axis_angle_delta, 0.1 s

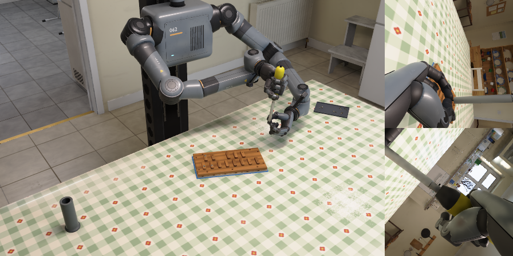R 628 63 275, 70 -71 -6, 71 70 -10, 0, tips 38 58 105, 24 36 71, 6 36 70, -12 32 64. L 573 96 108, -26 -93 24, -79 35 50, 0, tips 18 -41 107, 24 -52 108, 6 -44 68, -13 -41 61. Base. Camera 1553 -824 950, -72 43 -55, 52 86 -2

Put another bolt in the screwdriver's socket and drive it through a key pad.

right position: -0.1 1.2 0.2; rotation: -1.00 0.02 -0.01 4.0; thumb: -0.1 0.4 -0.2; index: 0.0 0.7 -1.4; middle: 0.1 1.0 -1.3; ring: 0.0 1.1 -1.0
left position: 0.0 0.0 0.0; gripper: 0.0; thumb: 0.1 -0.2 -0.1; index: 0.0 0.4 -0.2; middle: 0.0 0.0 0.0; ring: 0.0 0.0 0.0
base: 0.0 0.0 0.0
